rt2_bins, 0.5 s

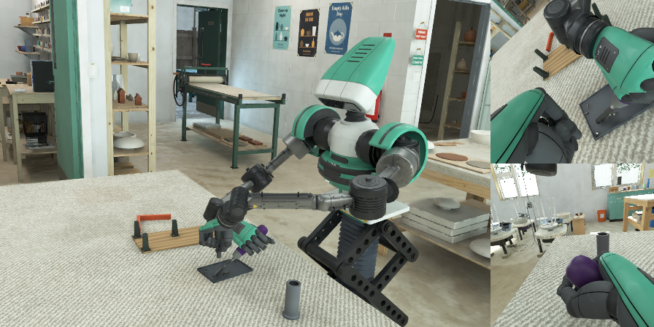R 407 68 76, -68 33 -66, 21 94 27, 0, tips 35 62 103, 20 35 71, 6 36 68, -9 32 63, -22 31 60. L 589 77 96, 1 1 -100, -15 99 1, 0, tips 21 -44 81, 17 -47 124, 6 -43 74, -10 -40 66, -22 -39 60. Base. Camera 1123 1159 686, -47 -84 -25, -88 48 5

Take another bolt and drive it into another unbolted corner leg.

0 130 118 121 128 121 142 255 128 128 128 128 128 128 128 128 128 128 128 128 128 128 128 128 128 128 128 128 128 255 128 128 128 128 128 128 128 128 128 128 128 128 128 128 128 128 128 128
